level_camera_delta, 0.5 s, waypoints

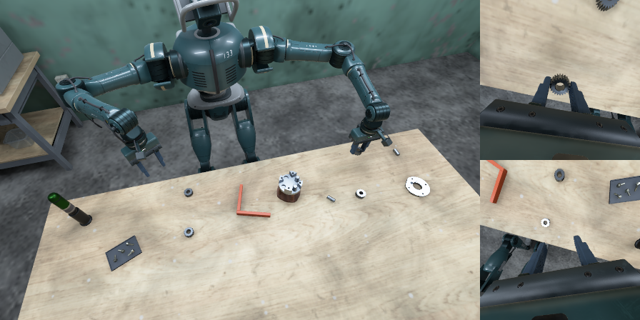R -339 689 493, 12 99 -11, -76 2 -65, 53. L 451 821 648, 0 100 0, -97 0 -24, 36. Base. Camera 907, -4 80 60, 100 5 0

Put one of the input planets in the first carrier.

R574648512513521512499 L338460418500486500466
